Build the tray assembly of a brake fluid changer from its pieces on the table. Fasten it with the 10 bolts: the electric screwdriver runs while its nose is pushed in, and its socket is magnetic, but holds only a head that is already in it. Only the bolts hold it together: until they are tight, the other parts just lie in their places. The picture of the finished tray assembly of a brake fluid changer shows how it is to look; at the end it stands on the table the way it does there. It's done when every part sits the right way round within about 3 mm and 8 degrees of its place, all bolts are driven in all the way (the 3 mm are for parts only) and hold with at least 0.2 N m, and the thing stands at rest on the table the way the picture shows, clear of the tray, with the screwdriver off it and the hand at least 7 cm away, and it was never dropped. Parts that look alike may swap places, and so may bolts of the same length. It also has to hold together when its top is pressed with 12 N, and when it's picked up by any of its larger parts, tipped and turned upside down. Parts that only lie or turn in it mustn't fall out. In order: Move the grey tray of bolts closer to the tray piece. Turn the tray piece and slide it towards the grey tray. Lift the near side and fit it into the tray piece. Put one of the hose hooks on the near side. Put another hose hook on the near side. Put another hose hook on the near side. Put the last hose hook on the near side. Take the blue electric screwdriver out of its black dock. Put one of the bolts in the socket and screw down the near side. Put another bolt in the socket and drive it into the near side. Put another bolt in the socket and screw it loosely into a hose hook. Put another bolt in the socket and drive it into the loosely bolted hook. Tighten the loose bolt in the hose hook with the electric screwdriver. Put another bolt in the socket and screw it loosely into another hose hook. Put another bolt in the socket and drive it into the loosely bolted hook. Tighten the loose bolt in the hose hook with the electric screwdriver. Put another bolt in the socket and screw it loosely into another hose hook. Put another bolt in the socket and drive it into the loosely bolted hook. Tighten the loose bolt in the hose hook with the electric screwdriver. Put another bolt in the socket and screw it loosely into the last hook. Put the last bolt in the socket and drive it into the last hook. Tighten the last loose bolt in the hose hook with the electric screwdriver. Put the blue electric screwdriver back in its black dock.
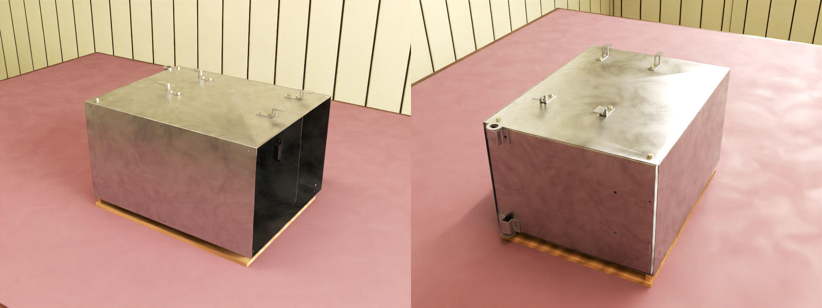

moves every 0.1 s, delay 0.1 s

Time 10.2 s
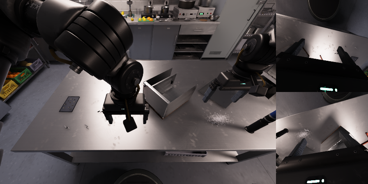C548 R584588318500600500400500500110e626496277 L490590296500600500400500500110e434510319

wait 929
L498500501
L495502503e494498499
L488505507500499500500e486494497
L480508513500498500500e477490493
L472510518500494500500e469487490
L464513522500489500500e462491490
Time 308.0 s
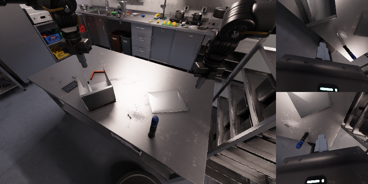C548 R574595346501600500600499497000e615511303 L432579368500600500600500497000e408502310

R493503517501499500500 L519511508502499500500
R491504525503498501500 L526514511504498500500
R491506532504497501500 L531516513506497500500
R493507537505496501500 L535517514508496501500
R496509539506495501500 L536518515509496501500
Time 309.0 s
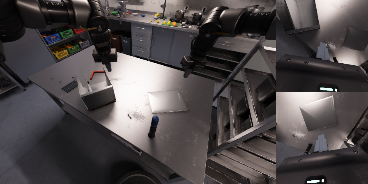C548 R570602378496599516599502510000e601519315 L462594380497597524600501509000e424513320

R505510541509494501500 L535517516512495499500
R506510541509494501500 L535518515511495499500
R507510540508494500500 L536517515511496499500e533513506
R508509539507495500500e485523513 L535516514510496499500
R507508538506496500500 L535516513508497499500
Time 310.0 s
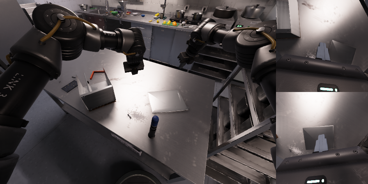C548 R576610412492594532597500524000e584536326 L493609393494587549598495521000e452528324

hold
L500500500
hold
hold
hold
R503499499 L502500500 B500500494
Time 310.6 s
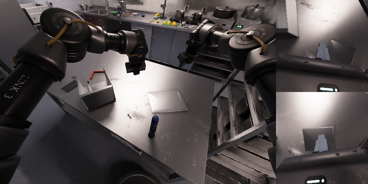C548 R576610413492594533597500524000e583537326 L494610393494587550598494521000e452528324

R513499495500502500500 L511500500500502500500 B500500479
R531500487500505500500 L528499499500505500500 B500500461
R545500481501506501500 L541499498500506500500 B500500452
R541500482501505501500 L539499497500505501500 B500500455
R515500493 L515499498 B500500470
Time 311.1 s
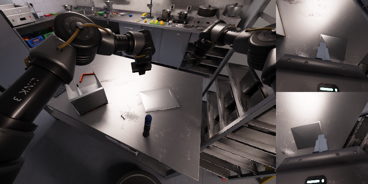C548 R589610408494594534599500517000e597533321 L506610393498587550599495514000e461531322

R478499507499497499500 L481499500501498500500
R491497501500500499500 L491500501500500499500 B500500500
R493498501 L505501500
R503500499
R509503498 L507499498
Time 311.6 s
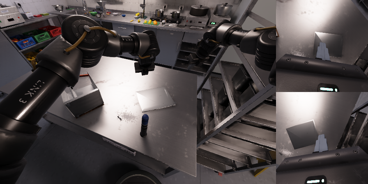C548 R590609407495594534599499517000e601533321 L508610393499587550599494513000e466531322

hold
hold
L494500501
R496498500 L497500500
R501500500
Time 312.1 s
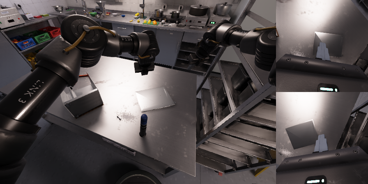C548 R590609407494594534599500517000e600533321 L508610393498587550599494513000e464531322

R504501500
R501500500
hold
hold
hold
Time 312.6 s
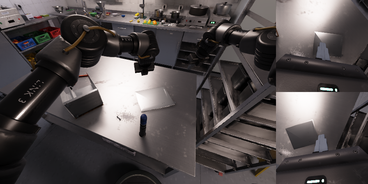C548 R589609407494594534599500517000e598533321 L507610393498587550599495513000e463531322

hold
hold
hold
hold
hold
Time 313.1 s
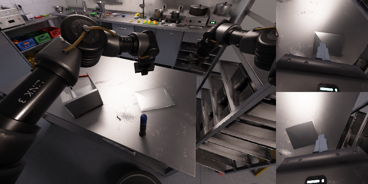C548 R589610408494594534599500517000e598533321 L507610393498587550599495513000e463531322

hold
hold
hold
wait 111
R498500500 L499500500
R496501501 L497501500
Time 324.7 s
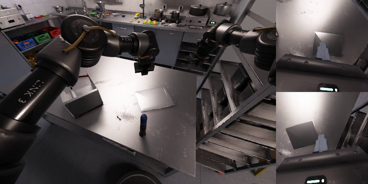C548 R589609408494594534599500517000e598533321 L507610393498587550599495513000e463531322

R492502503500499500500 L493501500500499500500
R488503505500498500500e490509506 L488502500500498500500
R484504507500497500500 L483503500500497500500
R479506508500497500500 L479504500500496499500
R478506508500496499500 L479505500500496499500
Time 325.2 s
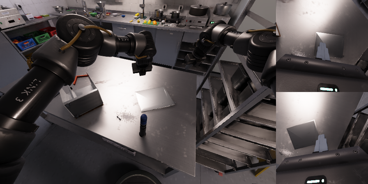C548 R584611410493594534598500520000e592537324 L502611393497587550599495516000e457531324

R480504508500497499500 L481504501500497500500
R485502506500498500500 L486503500500498500500
R490502504499498500500 L491502500500498500500
R496502502 L495501500
hold
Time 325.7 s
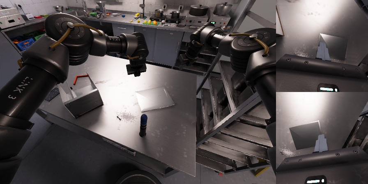C548 R576613413492594533597500524000e584540327 L495613393495587549598494521000e452531325

hold
hold
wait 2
R499500500 L500501500
R499503500 L500504500
R500509500 L500509499
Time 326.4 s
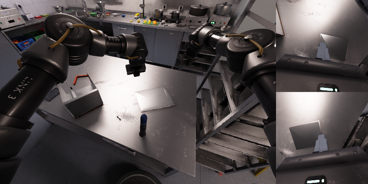C548 R576613413492594533597500525000e583540327 L494613393495587549598494521000e452531325

R500515500e503515499 L500515499e499515499
R500520500e503522498 L500520500e499522499
R500525500e502527498 L500525500e499527498
R500528500500500500500e501529498 L500527501e500528498
R500532500e501533499 L500532500e500532498
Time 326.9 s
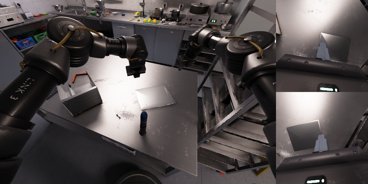C548 R576616413492594533597500525000e584542327 L494616393495587549598494521000e452533325

R500535500e501536498 L500535500e500536497
R500537500e500538498 L500537499e500539497
R500539500e501540497 L500538500e500540496
R500539500e501540497 L499539500e500541495
R500538500e501540496 L499539500e500541494
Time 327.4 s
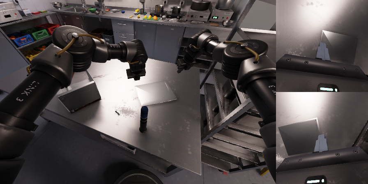C548 R576622413492594533597500525000e584548328 L495622393494587549598494521000e452539327

R500536500e501539496 L499537499e500540493
R500534500e501537495 L500534499e501538492
R500532500e502534495 L500531500e501535491
R500528501e502530495 L500528500e502531490
R499523501e502526495 L500523499e502526490
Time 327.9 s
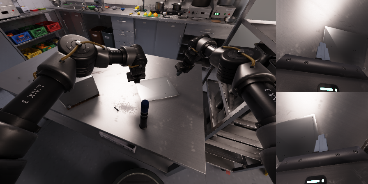C548 R576627413492594534597500525000e584553328 L495627393494587549598495521000e452544327

R499518500e502521495 L500518499e501521490
R500513500e502516495 L499513499e501516490
R500507500e502510495 L499507500e501511490
Re501505495 Le501506491
Re501502496 Le501503492
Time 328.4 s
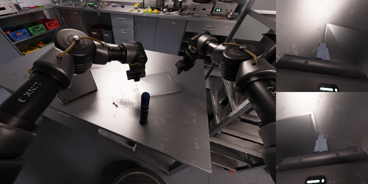C548 R576622413492594533597500525000e584548328 L495622393495587549598494521000e452539327

Le501502493
Re500500497
hold
hold
hold
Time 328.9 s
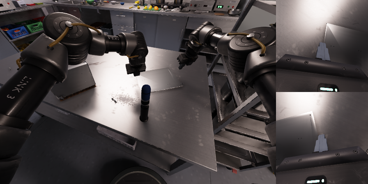C548 R576612413492594533597500524000e584539327 L494612393495587549598494521000e452530325

hold
hold
hold
R500500500
hold
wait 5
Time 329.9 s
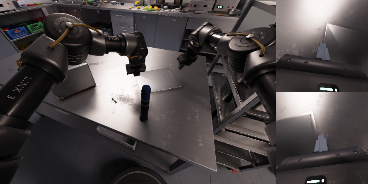C548 R576613413492594533597500525000e584539327 L494612393495587549598494521000e452531325

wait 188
R500501500 L500501499
R499504499 L500504499
R499509499 L500509499
R499515499 L500516499
R499520498 L500522499501500500500
R498523498500501500500 L500524499
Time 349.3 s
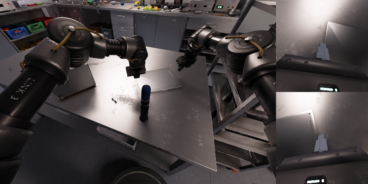C548 R575618413492594533597500525000e585542327 L494618393495587550598494521000e452535326

R498522498 L501523499
R497519498 L502518499
R498515498 L502515499
R497511499 L502511500
R497508499 L502509501e501511502
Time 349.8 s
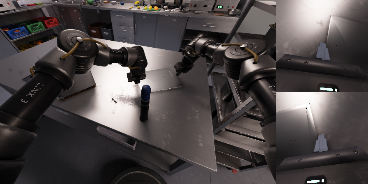C548 R574627412492594533597500524000e586547327 L495627392495586550598494521000e453540327

R496505499 L503505501
R496502499 L503502501
R496501499 L503501501
L503501501
R498500500
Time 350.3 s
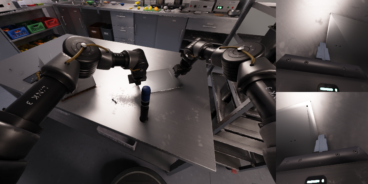C548 R573630412493594533597499524000e585549328 L496630393494586550598494521000e455545327

hold
R498500500500500501500
hold
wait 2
R497500499 L503500501
R496500499 L504500501
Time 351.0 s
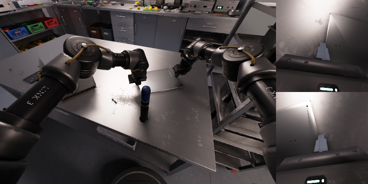C548 R573630412492594533597500523000e586549328 L497630393494586550598494521000e455545327

R495500499 L505500501
R494500499
L505500501
hold
hold
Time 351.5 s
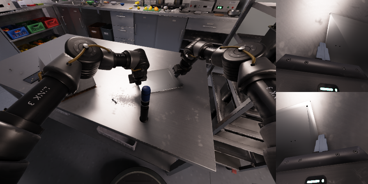C548 R573630412493594534597499523000e586549328 L497630393493586550598495522000e456545327

L506500501
hold
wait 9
R493500499e499505500 Le492518503
hold
R493500499 L505500501
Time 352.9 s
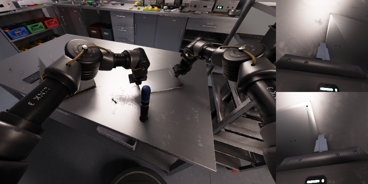C548 R573629411493594534597499523000e586548327 L497629393493586550597495522000e454548327

R493499499 L505499501
R494497499 L506497500
R493495499 L506495500
R493492499 L506492500
R493491498 L505490499
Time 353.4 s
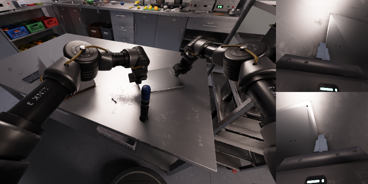C548 R573628411493594533597499523000e586548327 L497628393493586550598496522000e454548327

R493490499 L506490499
R493491499 L506491500
R493492499 L506492500
R493494499 L506492500
R493495499
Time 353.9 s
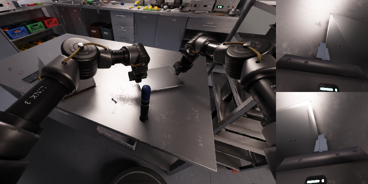C548 R573625411494594533597499523000e586546327 L497625393493586550598496522000e454546327

R493496499 L506495500
hold
hold
hold
hold
Le496511502
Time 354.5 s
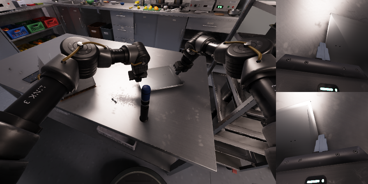C548 R573624411494594533597499523000e586545327 L497624393493586550598495522000e454545327

hold
R492498499
hold
hold
hold
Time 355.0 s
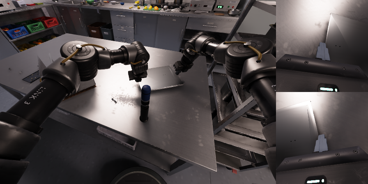C548 R573624411494594533597499523000e586545327 L497624393493586550598496522000e452548328

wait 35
R493497499
R493494499 L506494499
R493489499 L506489499
R493484499 L506483499e500484500
R493478499 L506478499e501477500
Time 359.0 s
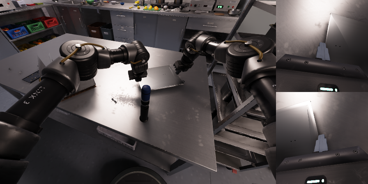C548 R573623411493594533597499523000e586544327 L497623393493586550598495522000e452547327

R493473499 L507473499e501473500
R493471498e499473501 L507470499e500471501
R493468499e499469501 L506467499e500468501
R493464499e499465501 L506463500e500464501
R493460499e499462501 L506460500e500462501
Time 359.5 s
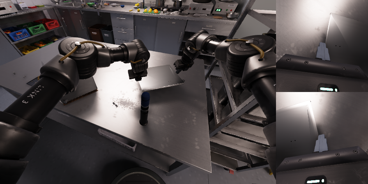C548 R573621411493594533597499523000e586541327 L497621393493586550598495522000e453542327

R493458498e500460502 L506458499e500460502
R493458498e500459503 L507457499e499459502
R493459498e500459504 L507458499e499459503
R493459499e500459505 L507458500e499458504
R493460499e500461506 L506461499e499459505
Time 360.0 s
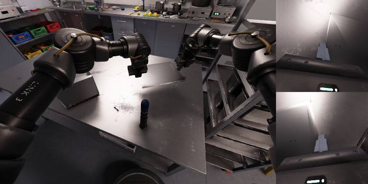C548 R573613411493594534597499523000e586534325 L496613393493586550598495522000e453536326

R493462499e500462507 L507462499e499461506
R493465499e501465507 L507465499e499464507
R493470499e502469508 L506469500e498467508
R493473499e502472509 L506473500e498471508
R493478499e502476509 L506478500e498476509
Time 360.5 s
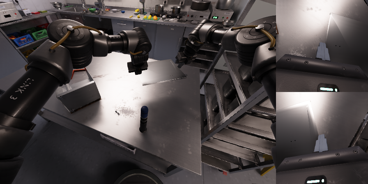C548 R573609411493594534597499523000e585531325 L497609393493586550598495521000e453532325

R493483499e503482509 L506483499e498481509
R493489499e502488509 L506489499e498487508
Re502493508 L506494500e498492507
Re502497506 Le498497506
hold
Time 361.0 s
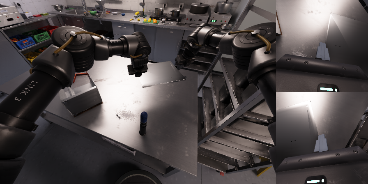C548 R573614411493594533597499523000e585537326 L497615393493586550598495522000e453539326

hold
hold
hold
hold
R492498499 L505497499 B500500503
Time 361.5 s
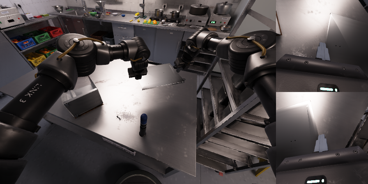C548 R573619411493594533597499523000e586541326 L496619393493586550598495522000e453542327

R487498501500498501500 L501497499500500498500 B500500510
R479498503500497501500 L494497499500499498500 B500500519
R470498506500496502500 L485497499500498498500 B500500527
R465498507500495502500 L481497499501497498500 B500500534
R465498507500495501500 L481497499501497498500 B500500541
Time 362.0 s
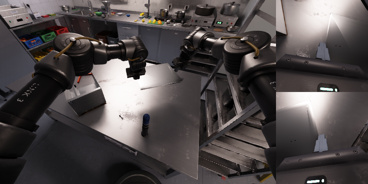C548 R566619413492594533597499526000e576542329 L491619393491586550597496525000e445542327

R466497507500495501500 L482497498500498498500 B500500549
R467498506500495501500 L483497497500498498500 B500500555
R468498505500495502500 L484497497500498498500 B500500561
R470498504500496502500e476506501 L486497497500498498500 B500500566
R472498504500496502500 L487497497500498498500 B500500572
